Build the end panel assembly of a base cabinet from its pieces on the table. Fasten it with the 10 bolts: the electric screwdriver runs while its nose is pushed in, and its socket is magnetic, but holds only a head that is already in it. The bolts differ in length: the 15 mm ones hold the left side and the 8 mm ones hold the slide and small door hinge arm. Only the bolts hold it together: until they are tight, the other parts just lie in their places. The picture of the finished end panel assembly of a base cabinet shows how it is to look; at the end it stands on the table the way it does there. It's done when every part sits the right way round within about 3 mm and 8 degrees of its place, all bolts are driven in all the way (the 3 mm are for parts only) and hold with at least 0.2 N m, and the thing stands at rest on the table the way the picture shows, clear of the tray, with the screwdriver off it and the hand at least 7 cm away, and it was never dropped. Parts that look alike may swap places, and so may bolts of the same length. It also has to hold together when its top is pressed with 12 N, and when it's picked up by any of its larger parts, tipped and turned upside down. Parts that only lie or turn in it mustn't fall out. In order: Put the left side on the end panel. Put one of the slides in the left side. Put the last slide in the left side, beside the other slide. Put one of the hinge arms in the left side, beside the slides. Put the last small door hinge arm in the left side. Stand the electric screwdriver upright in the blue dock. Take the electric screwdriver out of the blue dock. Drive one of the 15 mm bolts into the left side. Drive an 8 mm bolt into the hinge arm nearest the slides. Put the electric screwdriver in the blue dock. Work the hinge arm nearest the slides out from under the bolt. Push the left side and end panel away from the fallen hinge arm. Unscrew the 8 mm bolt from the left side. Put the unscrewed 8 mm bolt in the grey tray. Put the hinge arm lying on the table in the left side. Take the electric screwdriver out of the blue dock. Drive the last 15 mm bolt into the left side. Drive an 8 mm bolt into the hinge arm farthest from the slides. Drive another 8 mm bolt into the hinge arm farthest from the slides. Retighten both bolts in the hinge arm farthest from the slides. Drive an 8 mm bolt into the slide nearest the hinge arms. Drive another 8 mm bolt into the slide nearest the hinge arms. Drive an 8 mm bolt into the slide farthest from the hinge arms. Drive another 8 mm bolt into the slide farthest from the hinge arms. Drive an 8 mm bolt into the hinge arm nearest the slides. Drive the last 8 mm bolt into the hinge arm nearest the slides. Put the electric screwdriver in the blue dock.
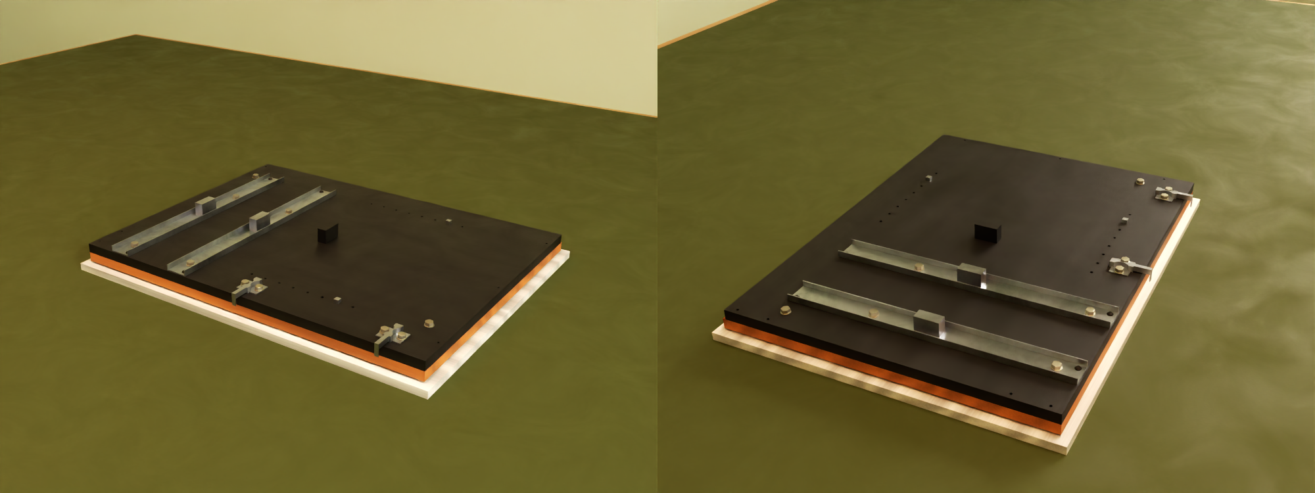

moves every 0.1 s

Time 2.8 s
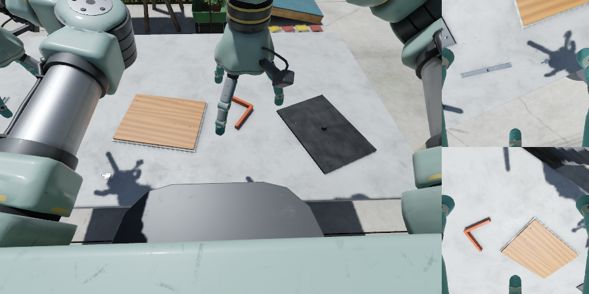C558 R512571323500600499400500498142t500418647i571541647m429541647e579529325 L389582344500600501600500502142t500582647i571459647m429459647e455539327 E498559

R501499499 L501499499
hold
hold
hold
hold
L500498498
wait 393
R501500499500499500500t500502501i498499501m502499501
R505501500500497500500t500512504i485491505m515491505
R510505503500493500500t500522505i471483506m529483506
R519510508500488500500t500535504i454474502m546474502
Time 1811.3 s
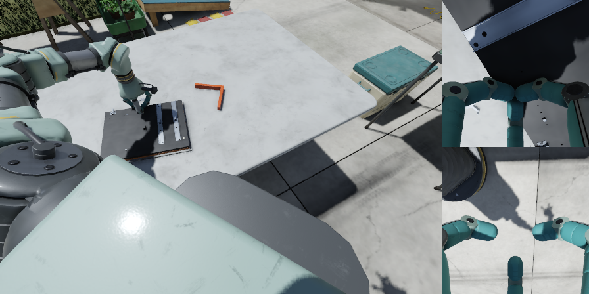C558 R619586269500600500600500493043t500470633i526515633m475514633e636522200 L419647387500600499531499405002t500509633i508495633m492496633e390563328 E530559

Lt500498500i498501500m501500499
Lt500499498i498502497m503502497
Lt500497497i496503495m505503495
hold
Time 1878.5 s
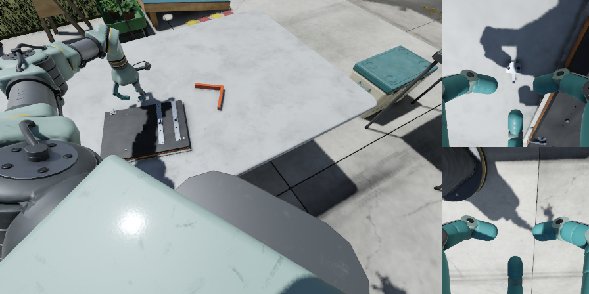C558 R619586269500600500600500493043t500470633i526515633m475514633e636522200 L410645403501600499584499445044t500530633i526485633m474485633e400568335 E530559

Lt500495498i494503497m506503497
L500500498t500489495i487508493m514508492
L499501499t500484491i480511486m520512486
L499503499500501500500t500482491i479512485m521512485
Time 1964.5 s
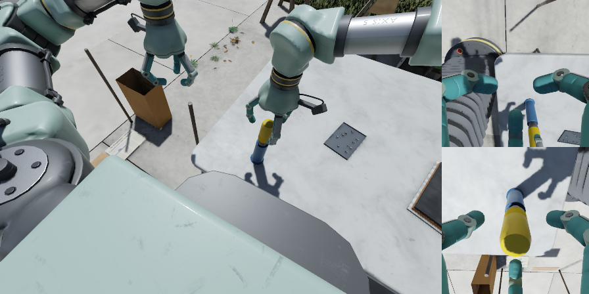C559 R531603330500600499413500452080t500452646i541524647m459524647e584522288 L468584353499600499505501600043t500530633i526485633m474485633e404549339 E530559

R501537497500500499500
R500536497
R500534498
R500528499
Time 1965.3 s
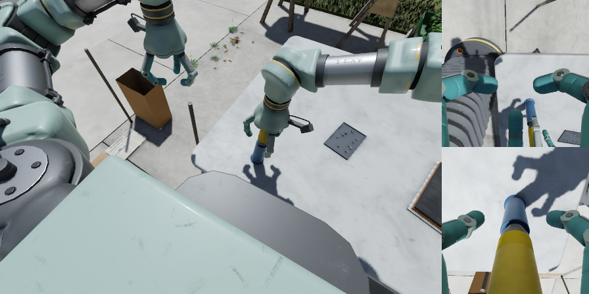C559 R531620330501600499413501452080t500452646i541524647m459524647e583533291 L468584352499600499505501600043t500530633i526485633m474485633e404549339 E530559

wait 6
R500499499
R500500499
R499502499
R499503499
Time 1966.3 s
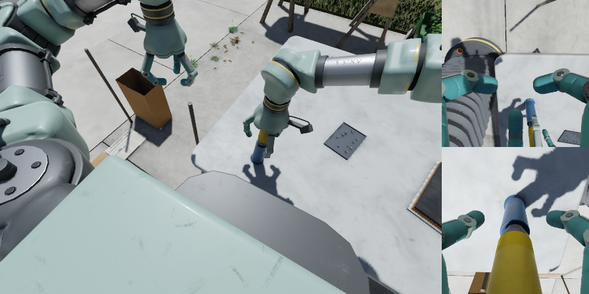C559 R531620330501600499413501452080t500452646i541524647m459524647e583534291 L468584352499600499505501600043t500530633i526485633m474485633e404549339 E530559

R499503499
R499502499
R500502499
hold
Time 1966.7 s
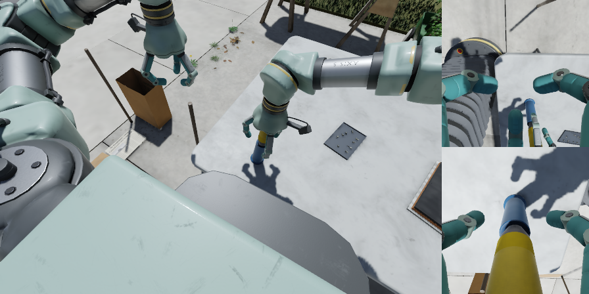C559 R531621330501600499412501452080t500452646i541524647m459524647e583535292 L468584352499600499505501600043t500530633i526485633m474485633e404549339 E530559

R501502498
hold
R500502498
R500503499
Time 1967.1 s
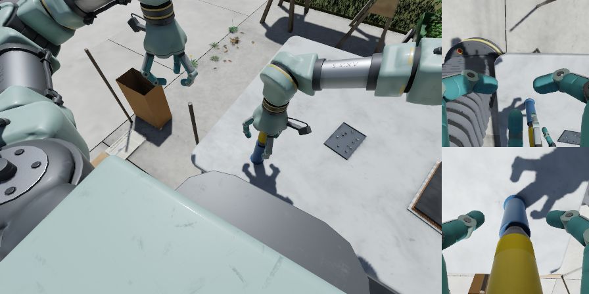C559 R531622330501600499413501452080t500452646i541524647m459524647e583535292 L468584352499600499505501600043t500530633i526485633m474485633e404549339 E530559

hold
R500499499
hold
hold
R501499498
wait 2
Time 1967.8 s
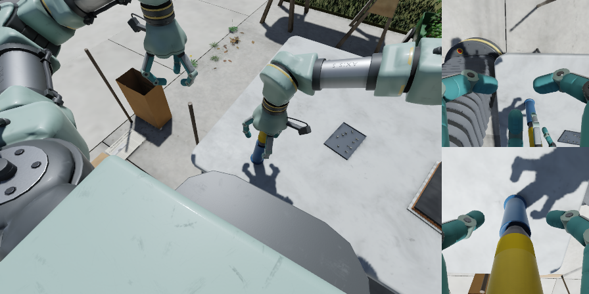C559 R531622330501600499413501452080t500452646i541524647m459524647e583535292 L468584353499600499505501600043t500530633i526485633m474485633e404549339 E530559

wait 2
Rt500501500i499500500m501499500
Rt500505499i496497499m504497498
hold
Rt500505498i496497498m504498497
Rt500506494i494497494m505497494
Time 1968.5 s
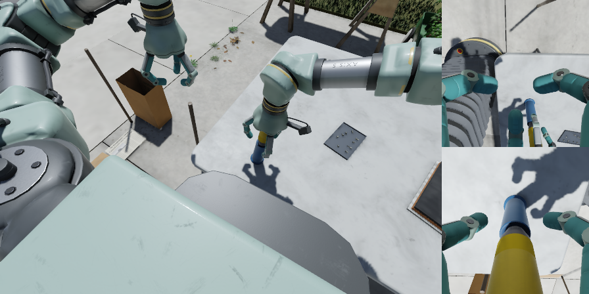C559 R531622330501600499413501452070t500457645i538521646m463521645e583535292 L468584353499600499505501600043t500530633i526485633m474485633e404549339 E530559

Rm505498494
Rt500504494i496498494m504498494
Rt500504494i496498494m504498494
Ri496498494m504498494
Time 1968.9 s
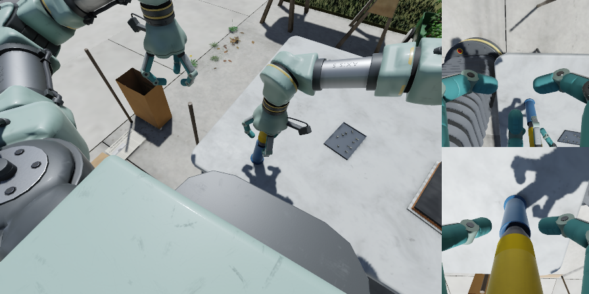C559 R531622330501600499413501452057t500463638i532518638m469518638e583535292 L468584353499600499505501600043t500530633i526485633m474485633e404549339 E530559

Ri496498494m504497495
Rt500502498i496498496m504497497
Rt500502498i496498498m504497499
Rt500503498i496498500m504498500
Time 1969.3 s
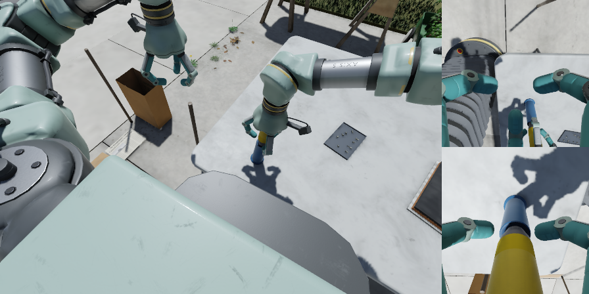C559 R531622330501600499413501452049t500466635i527516633m473515633e583535292 L468584353499600499505501600043t500530633i526485633m474485633e404549339 E530559

Rt500503498i496497500m505498500
Rt500504499i496497500m505498500
Rt500504500i496497500m505497500
Rt500503500i496497500m505497500
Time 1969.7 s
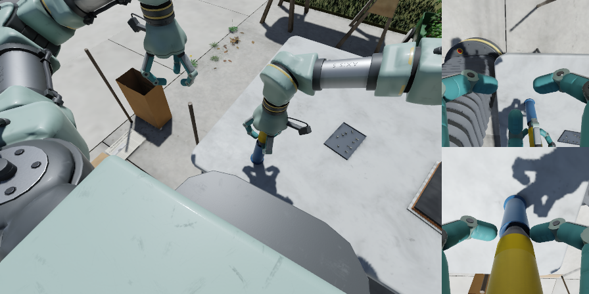C559 R531622330501600499413501452037t500470633i522513633m479513633e583535292 L468584353499600499505501600043t500530633i526485633m474485633e404549339 E530559

Rt500504500i496498500m500499500
Rt500506500i500500499
Ri500501499
Rt500505500m500500499
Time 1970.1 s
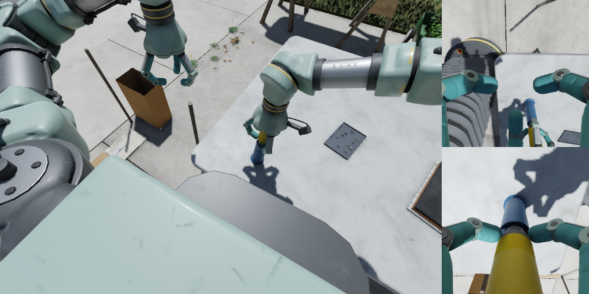C559 R531622330501600499413501452033t500475633i521512633m479512633e583535292 L468584353499600499505501600043t500530633i526485633m474485633e404549339 E530559

Rt500500499i496498499m504498498
Rt500502498i493495497m507496496
Rt500503497i491494496m509495496
Ri493495496m508496496
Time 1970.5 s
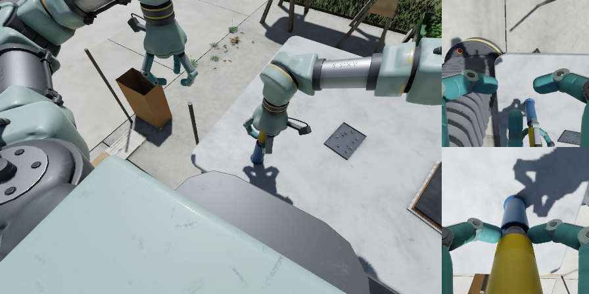C559 R531622330501600499413501452032t500476633i520512632m480512633e583535292 L468584353499600499505501600043t500530633i526485633m474485633e404549339 E530559

Ri493496497
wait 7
Rm507497497
Ri493496496
hold
Rt500509495i486492491m514493491
Rt500516490i478487483m522488483
Rt500520487i473485476m527485476
hold
Rt500519487
hold
hold
hold
Ri474484476
hold
hold
hold
hold
hold
R500497499
R500495499
R501491499
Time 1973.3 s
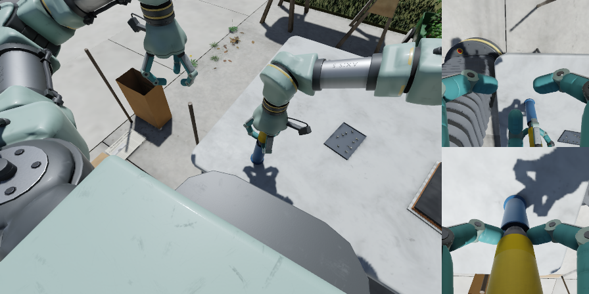C559 R531622330501600499412501452028t500477632i519511632m481511632e583535292 L468584352499600499505501600043t500530633i526485633m474485633e404549339 E530559

R501486499
R501480498m526486477
R500474498
R500467498
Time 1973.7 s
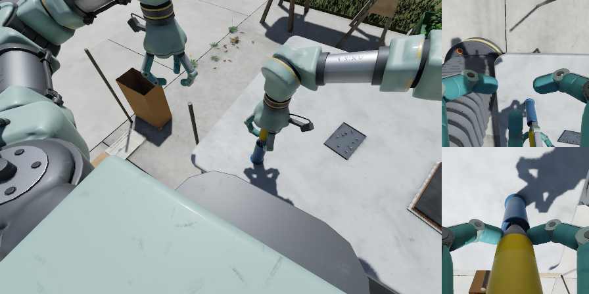C559 R531619330501600499412501452028t500477632i519511632m481511632e583532291 L468584352499600499505501600043t500530633i526485633m474485633e404549338 E530559

R501462498
R501457498
R501454498
R500453497
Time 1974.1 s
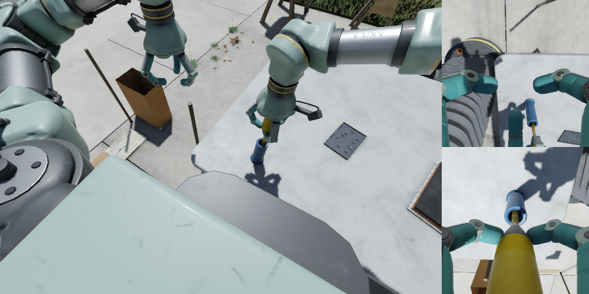C559 R531608330501600499412501452028t500477632i519511632m481511632e584524289 L468584352499600499505501600043t500530633i526485633m474485633e404549339 E530559

R500454497
R500456497
R500461498
R500469499
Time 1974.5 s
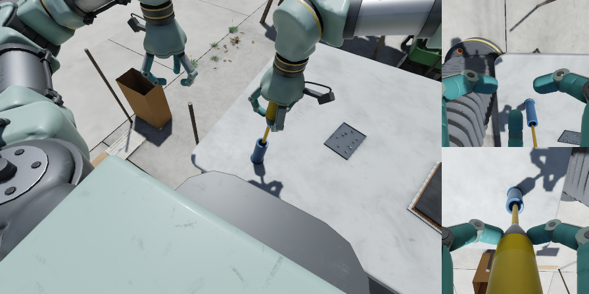C559 R531593330501600499413501452028t500477632i519511632m481511632e583516286 L468584352499600499505501600043t500530633i526485633m474485633e404549339 E530559

R500479499
R500487499
hold
hold
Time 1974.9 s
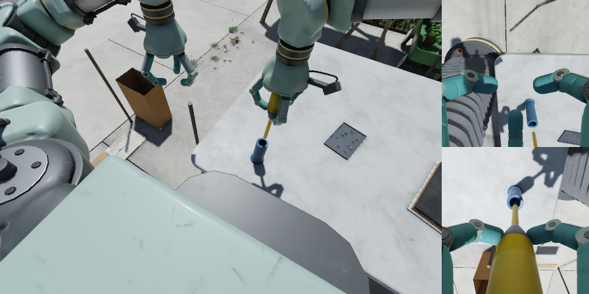C559 R531589330501600499413501452028t500477632i519511632m481511632e583513286 L468584352499600499505501600043t500530633i526485633m474485633e404549339 E530559

R501497498
hold
hold
hold
Rm526486478
hold
hold
hold
hold
hold
hold
hold
hold
hold
hold
hold
hold
hold
hold
hold
hold
hold
hold
hold
hold
hold
hold
hold
hold
Rt500519486
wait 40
Ri473485476
hold
hold
hold
hold
hold
hold
Ri473484476
hold
hold
hold
Rm526486479
hold
hold
hold
hold
hold
hold
hold
hold
hold
hold
hold
hold
hold
hold
hold
hold
hold
hold
hold
hold
hold
hold
hold
hold
Ri473484475
hold
hold
hold
hold
hold
hold
hold
hold
hold
hold
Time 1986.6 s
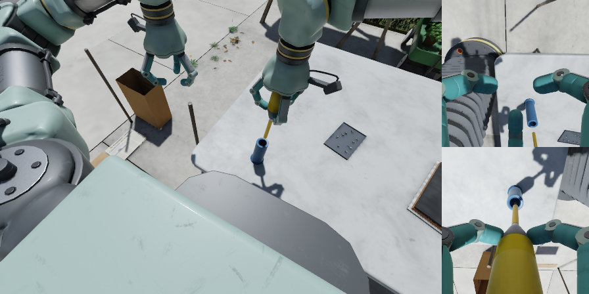C559 R531588330501600499413501452028t500478632i519511632m481511632e583513285 L468584352499600499505501600043t500530633i526485633m474485633e404549339 E530559

B501494500
B502482499
B504469499
B506457498
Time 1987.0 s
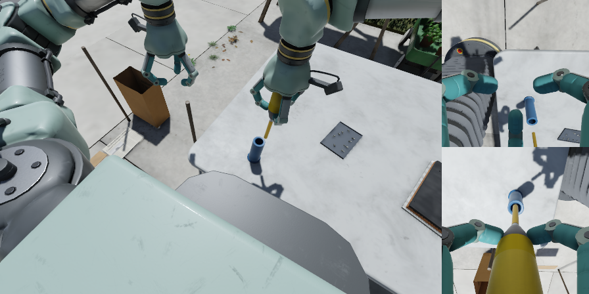C559 R536592328502600499413501451028t500478632i519511632m481511632e590517283 L472587350500600499505501600043t500530633i526485633m474485633e411552336 E530559

B508447498
B508439497
B509435497
B509433497
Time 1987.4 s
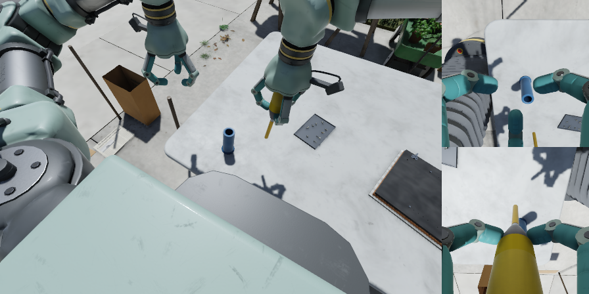C559 R534591331501600499413500451028t500478632i519511632m481511632e589516285 L471587353499600499505501600043t500530633i526485633m474485633e410552338 E530559

B509434498
B508438498
B507444498
B506452498
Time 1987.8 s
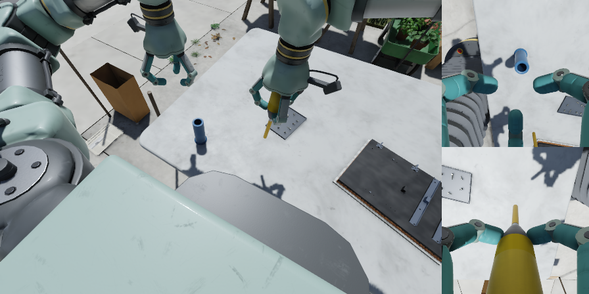C559 R532590331501600499412500452028t500478632i519511632m481511632e583515287 L469585355499600499506501600043t500530633i526485633m474485633e405550341 E530559

B505463498
B504476499
B502489499
hold
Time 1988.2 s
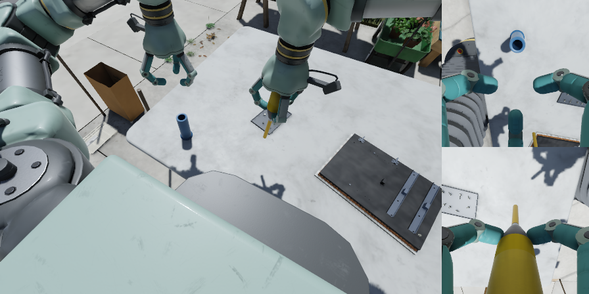C559 R534592330501600499412500452028t500478632i519511632m481511632e584517287 L471587353499600500506500600043t500530633i526485633m474485633e406552340 E530559

hold
hold
hold
hold
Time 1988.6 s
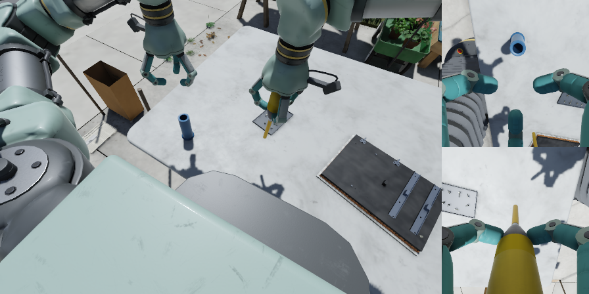C559 R530585331502600499413501451028t500478632i519511632m481511632e583510287 L467581354500600499505501600043t500530633i526485633m474485633e404546339 E530559

hold
hold
hold
hold
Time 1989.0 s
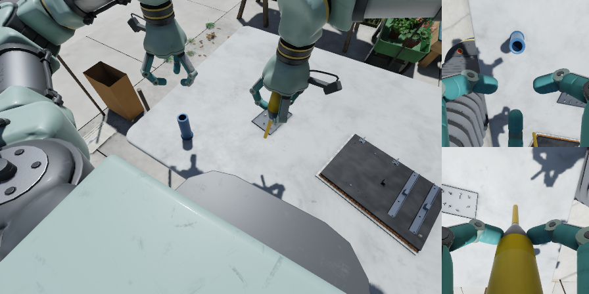C559 R530586331501600499413501451028t500478632i519511632m481511632e582510287 L466581354499600499505501600043t500530633i526485633m474485633e402546340 E530559

hold
hold
hold
hold
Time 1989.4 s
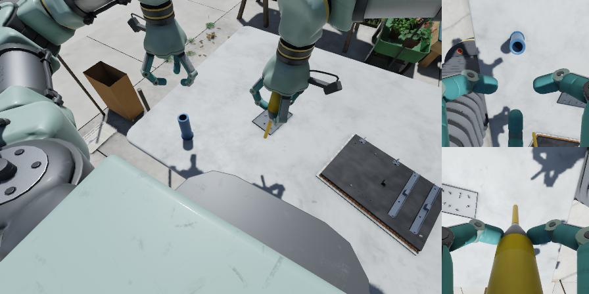C559 R530585331501600499413501451028t500478632i519511632m481511632e582510287 L467581354499600499505501600043t500530633i526485633m474485633e403546340 E530559

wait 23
Ri473484474
hold
hold
hold
Rm526486480
hold
hold
hold
hold
hold
hold
hold
hold
hold
R501498498
R504499496 L503500499500503500500
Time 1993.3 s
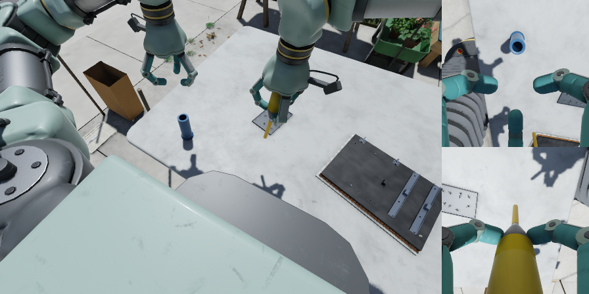C559 R530586331501600499413501451028t500478632i519511632m481511632e582510287 L467581354499600499505501600043t500530633i526485633m474485633e403546340 E530559

R509500494 L507502499500507500500
R519502491 L514506501500515500500
R529505488 L521510502500523500500
R542508483 L529514504500532500500
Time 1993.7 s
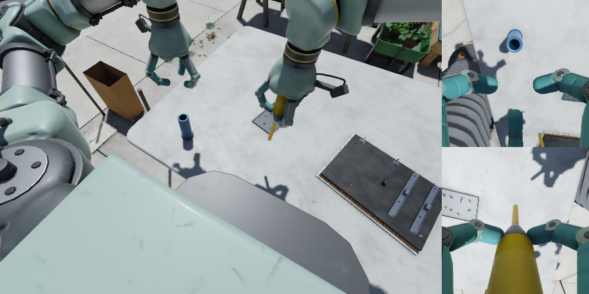C559 R534587329501600499413501451028t500478632i519511632m481511632e586511285 L470583354499600499517501599043t500530633i526485633m474485633e406546341 E530559

R552511479 L536518505500540500500
R559513476 L541521506501546500500
R563514475 L543523507501549500500
R565515475 L544524507501551499500
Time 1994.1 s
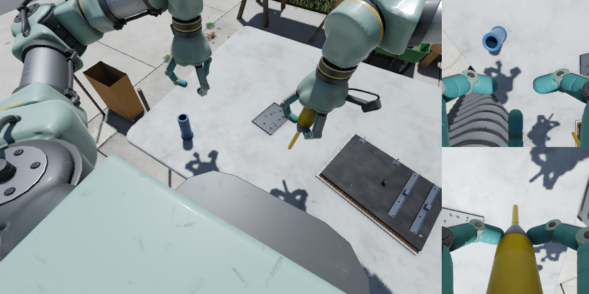C559 R548590324501600499413501451028t500478632i519511632m481511632e600512277 L479588356499600499552501585043t500530633i526485633m474485633e415548346 E530559

R565515474 L543525507500551499500
R566515473 L543526507500551499500
R566514472 L543526508500551500500
R564514472 L544526508501552500500
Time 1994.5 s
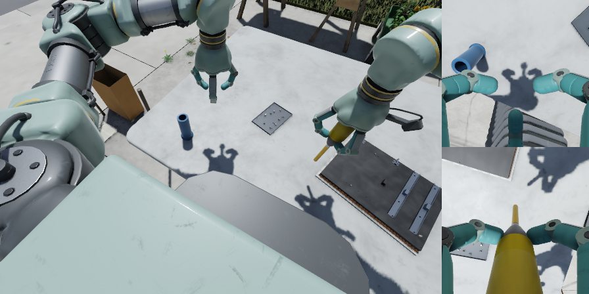C559 R568595317501600499413500451028t500478632i519511632m481511632e613515265 L492596359499600500588501547043t500530633i526485633m474485633e425549350 E530559

R561514473 L544525508501552499500
R554513475 L544524507501552499500e543508508
R547510479 L543524506500551499500
R535507484 L544524506500551499500
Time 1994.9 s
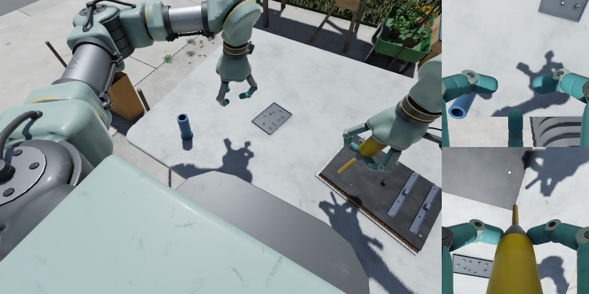C559 R587601309501600499413500451028t500478632i519511632m481511632e623519253 L507605363499600500599501488043t500530633i526485633m474485633e437551353 E530559

R524504489 L544525507500551500500
R514501494 L544525508500552499500
L544524509501552499500
L544524509501552499500
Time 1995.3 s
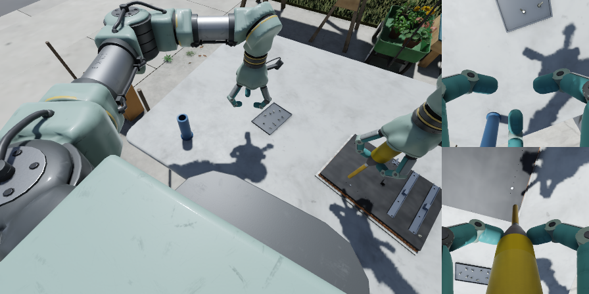C559 R601607306501600499412500452028t500478632i519511632m481511632e632525248 L529618366500600499578500438043t500530633i526485633m474485633e459557355 E530559

L544524509501552499500
L544524508501552500500
L544524508500551500500
L542525507500549499500
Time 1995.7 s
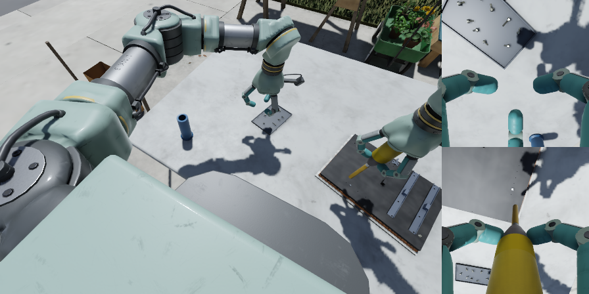C559 R602607306501600499412501452028t500478632i519511632m481511632e633524248 L542626368500600500535500406043t500530633i526485633m474485633e474558354 E530559

L539527507500546499500e548515487
L532530506501540499500
L526532505501533499500
L517533503501523499500
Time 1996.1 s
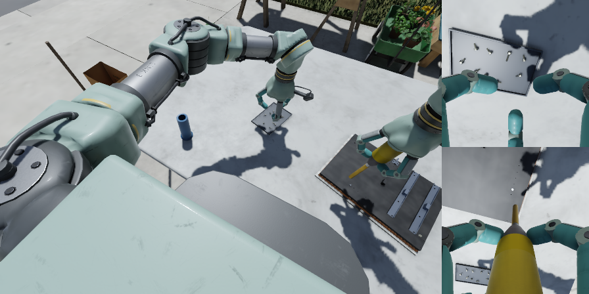C559 R594602307501600499413500451028t500478632i519511632m481511632e625520249 L544629370500600499497499400043t500530633i526485633m474485633e479557350 E530559

L510532501501515499500
L504527500
L501519499
Rm525486479 L500511499500501500500
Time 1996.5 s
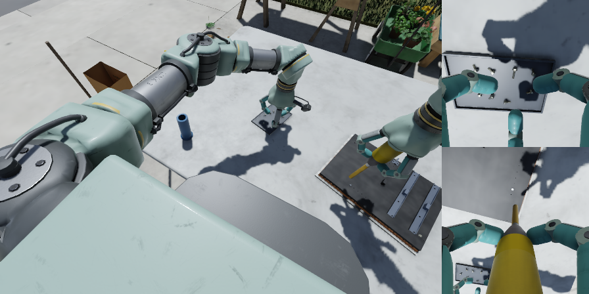C559 R594602307501600499413500451028t500478632i519511632m481511632e625520249 L548639371501600500480500402043t500530633i526485633m474485633e483562347 E530559

hold
hold
hold
Rm525486480
hold
